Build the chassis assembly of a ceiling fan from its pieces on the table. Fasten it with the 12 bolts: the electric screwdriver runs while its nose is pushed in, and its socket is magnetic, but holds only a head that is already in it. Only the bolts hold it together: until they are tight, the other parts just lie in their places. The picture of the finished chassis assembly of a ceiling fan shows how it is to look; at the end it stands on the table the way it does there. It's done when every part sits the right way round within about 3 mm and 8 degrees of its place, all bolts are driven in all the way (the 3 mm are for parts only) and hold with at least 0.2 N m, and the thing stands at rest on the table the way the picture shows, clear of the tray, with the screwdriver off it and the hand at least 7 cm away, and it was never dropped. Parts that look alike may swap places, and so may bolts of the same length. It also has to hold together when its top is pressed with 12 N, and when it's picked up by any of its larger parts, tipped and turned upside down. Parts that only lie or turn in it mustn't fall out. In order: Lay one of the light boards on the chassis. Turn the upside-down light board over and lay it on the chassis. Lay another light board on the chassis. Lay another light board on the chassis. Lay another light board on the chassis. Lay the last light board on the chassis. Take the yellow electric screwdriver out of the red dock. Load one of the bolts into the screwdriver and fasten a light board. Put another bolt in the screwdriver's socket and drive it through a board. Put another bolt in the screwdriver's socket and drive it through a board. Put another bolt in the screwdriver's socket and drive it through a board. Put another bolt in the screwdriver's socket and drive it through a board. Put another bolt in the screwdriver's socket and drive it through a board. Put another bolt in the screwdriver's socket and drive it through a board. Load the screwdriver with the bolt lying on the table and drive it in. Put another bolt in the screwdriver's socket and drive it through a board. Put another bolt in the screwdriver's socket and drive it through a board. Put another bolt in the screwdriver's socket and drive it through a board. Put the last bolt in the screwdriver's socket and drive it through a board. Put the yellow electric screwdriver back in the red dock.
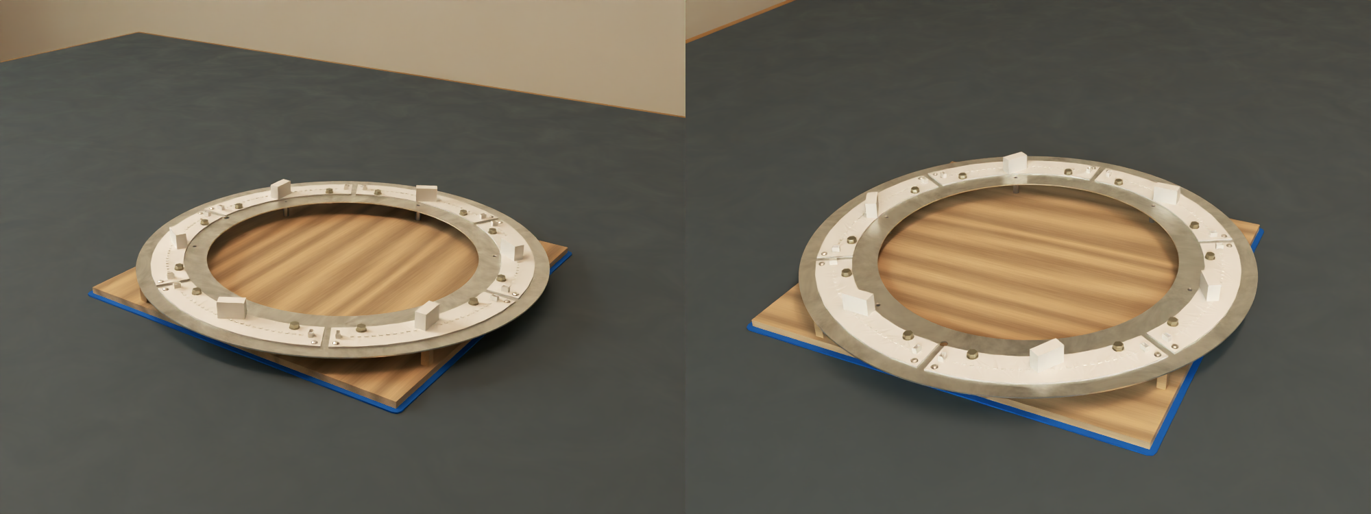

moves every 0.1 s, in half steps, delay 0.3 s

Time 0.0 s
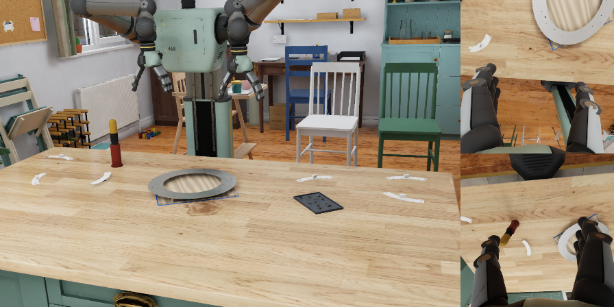C516 R419579756500600500595500467126t500425645i523574647m500574647r477574647e353497784 L507582713500600500405500532126t500576645i523426647m500426647r477426647e556480761

R499498504 L499498504
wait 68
Ri500505498r500505498
Ri500514493r500514493
Ri500523487r500523487
hold
Ri500513491r500513491
Ri500509493r500509493
hold
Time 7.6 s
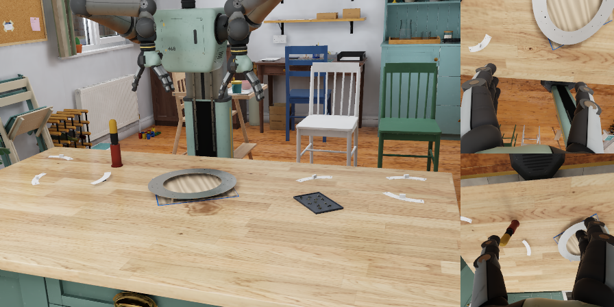C516 R419579756500600500595500467126t500425645i523593636m500574647r477593636e353497784 L507582713500600500405500532126t500576645i523426647m500426647r477426647e556480761

hold
Ri500501499r500501499
hold
hold
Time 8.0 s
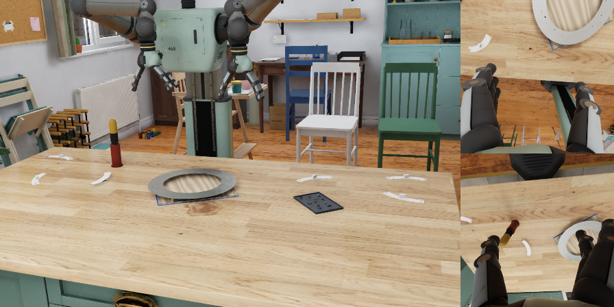C516 R419579756500600500595500467126t500424645i523602629m500574647r477602629e353497784 L507582713500600500405500532126t500576645i523426647m500426647r477426647e556480761

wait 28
R493502504t500501500m500499500
R485508511t500506502i500498502m500490503r500498502e489496510
R472518520t500514505i500495504m500477506r500495504e478486521
R457526530t500526506i500494505m500460505r500494505e467480533
R443536539t500524504i500494505m500464502r500494505e458474543
R431544546t500525502i500494505m500465497r500494505e456470553
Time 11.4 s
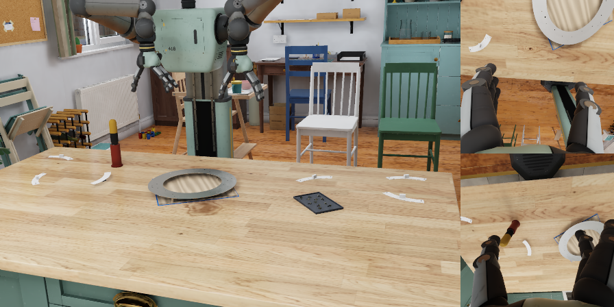C516 R416582758500600500595501468118t500429647i523601631m500565649r477601631e350496787 L507582713500600500405500532126t500576645i523426647m500426647r477426647e556480761

R425548551t500513499i500494505m500486497r500494505e449486555
R422548555t500493495i500507494m500510495r500507494 L500498502
R423546553t500479494m500513497
R423548551t500483495m500510497e439536555
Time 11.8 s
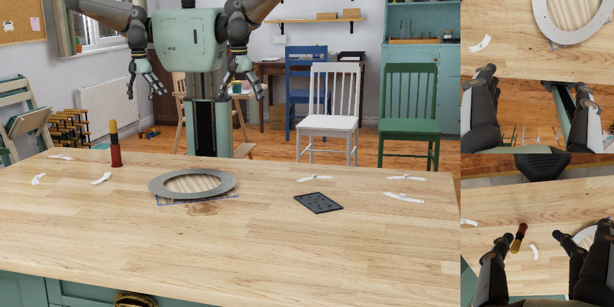C516 R404589765500600500595500468055t500453651i523595636m500526651r477595636e341491797 L507582713500600500405500532126t500576645i523426647m500426647r477426647e556480761

R423548551t500493497m500500499
R423548551t500503498m500494499
R424546549500504500500t500509499m500490500
R423546543500508500500t500511500m500489500e453540573
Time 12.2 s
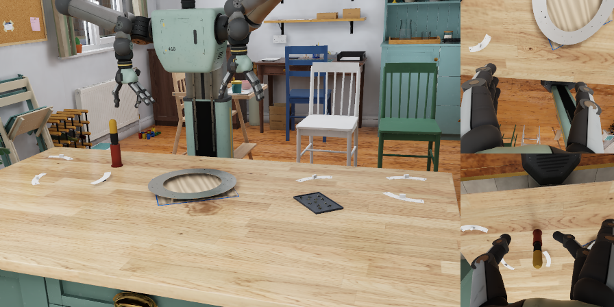C516 R387600776500600500595500468078t500440646i523602630m500535647r477602630e327499810 L506582713500600500405500532126t500576645i523426647m500426647r477426647e556480761

R422544532500516502500t500512500m500488500
R416544522500528502500t500512500m500489500
R413542511500540502500t500512500m500495500
R409542502500548502500t500511500m500496500e478548563
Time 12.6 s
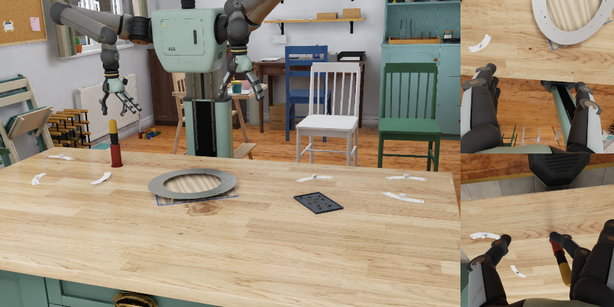C516 R371610786501600500593500464060t500448645i523603629m500525647r477603629e316508826 L506582713500600500405500532126t500576645i523426647m500426647r477426647e556480761

R408542495500552500500t500511500
R409542493500554500500t500512500
R407542493500554502500t500512500e493536535
R406542495500554502500t500512500 Le497498497
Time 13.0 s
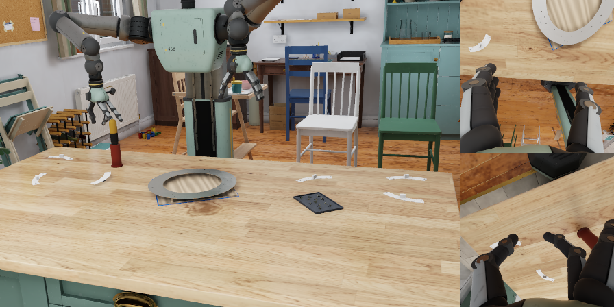C516 R349621787501600501574500433038t500462645i523603629m500517647r477603629e311518841 L506582713500600500405500532126t500576645i523426647m500426647r477426647e556480761

R408540495498554501500t500513500e497528520
R409538493498554501500t500504499m500494498
R418538498500550502500t500511496i500497502m500482492r500497502
R429532495500544502500t500518492i500494505m500472485r500494505
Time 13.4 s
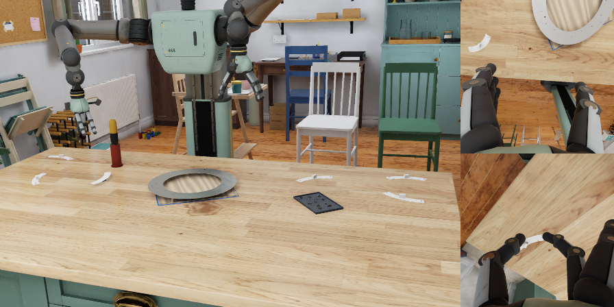C516 R328631785500600500541500409024t500475645i523603629m500517647r477603629e310524847 L506582713500600500405500532126t500576645i523426647m500426647r477426647e556480761

R447526497500534502500t500515494i500494505m500479490r500494505
R465516499498522500500t500498503i500503498m500515507r500503498
R484506500498510500500t500496503m500518508
R494500500500504502500
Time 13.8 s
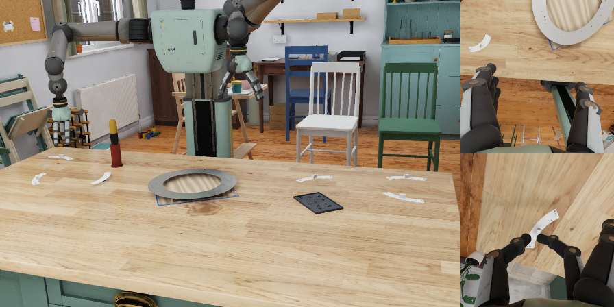C516 R313638784500600501509501400000t500486642i523598633m500499638r477598633e309528847 L506582713500600500405500532126t500576645i523426647m500426647r477426647e556480761

hold
hold
hold
hold
